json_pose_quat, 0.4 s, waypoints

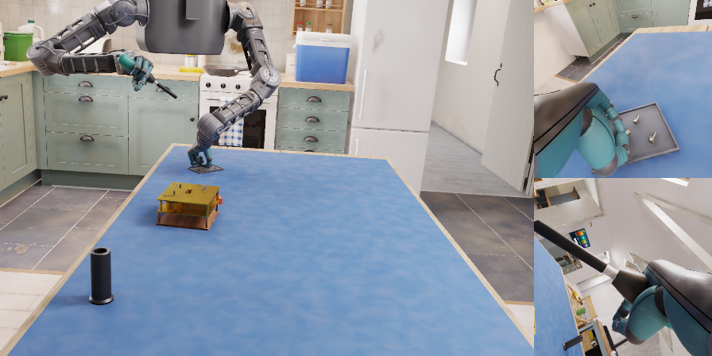R 508 -306 346, 77 -34 -54, 64 42 64, 0, tips 15 33 123, 19 40 121, 6 41 78, -9 37 75. L 306 -5 6, -6 29 -96, 93 37 5, 0, tips 18 -39 105, 19 -53 107, 6 -43 68, -10 -40 61. Base. Camera 2166 -743 567, -84 46 -28, 46 89 6
{"right": {"position": [0.508, -0.306, 0.346], "rotation": [0.465, 0.529, 0.701, 0.106], "gripper": 0.000, "thumb": [0.015, 0.033, 0.123], "index": [0.019, 0.040, 0.121], "middle": [0.006, 0.041, 0.078], "ring": [-0.009, 0.037, 0.075]}, "left": {"position": [0.306, -0.005, 0.006], "rotation": [0.108, -0.552, -0.821, -0.102], "gripper": 0.000, "thumb": [0.018, -0.039, 0.105], "index": [0.019, -0.053, 0.107], "middle": [0.006, -0.043, 0.068], "ring": [-0.010, -0.040, 0.061]}, "base": [0.000, 0.000, 0.000]}

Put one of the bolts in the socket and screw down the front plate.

{"right": {"position": [0.508, -0.306, 0.347], "rotation": [0.463, 0.530, 0.703, 0.105], "thumb": [0.029, 0.069, 0.104], "index": [0.026, 0.013, 0.101], "middle": [0.006, 0.042, 0.072], "ring": [-0.010, 0.040, 0.066]}, "left": {"position": [0.307, -0.005, 0.025], "thumb": [0.018, -0.041, 0.104], "index": [0.020, -0.049, 0.105], "middle": [0.006, -0.044, 0.064], "ring": [-0.010, -0.042, 0.057]}}
